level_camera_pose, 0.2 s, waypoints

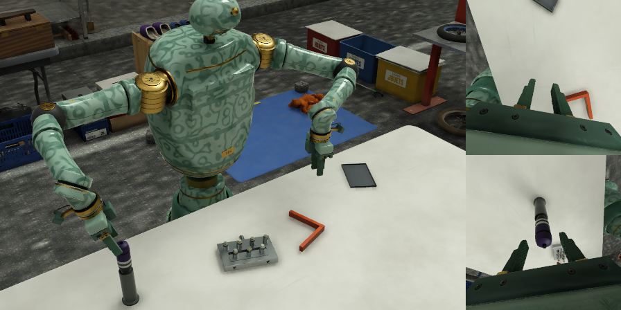R -315 914 1027, 32 94 11, -32 0 95, 62. L 274 1009 1493, 0 100 0, 30 0 -95, 32. Base. Camera 1132, -1 54 84, 100 1 0
R421728507532594511468500595062 L568752623500600500530500405032 B500500500

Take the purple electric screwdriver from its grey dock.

R423735507
